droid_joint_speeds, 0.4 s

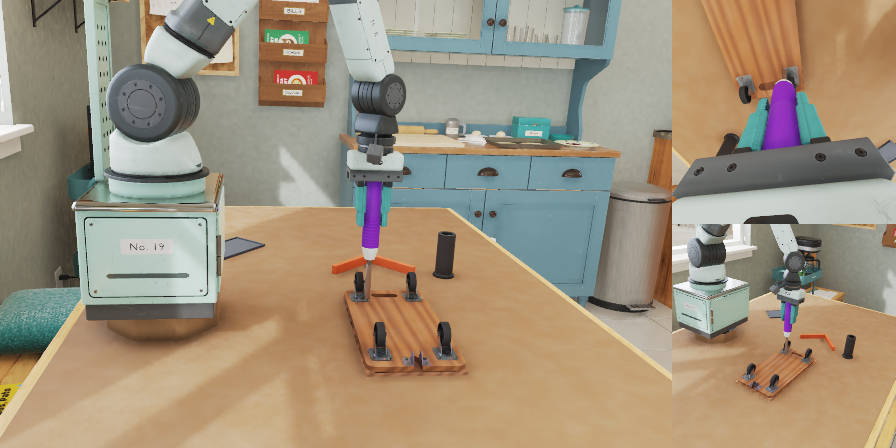R joints 11 31 24 128 -29 26 -52, 369 28 177, 0 -1 -100, -100 3 0, 32. Camera 144 -1026 453, 14 95 -26, 99 -14 4

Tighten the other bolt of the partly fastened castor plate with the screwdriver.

[0.00, 0.00, 0.00, 0.00, 0.00, 0.00, 0.00, 1.00]
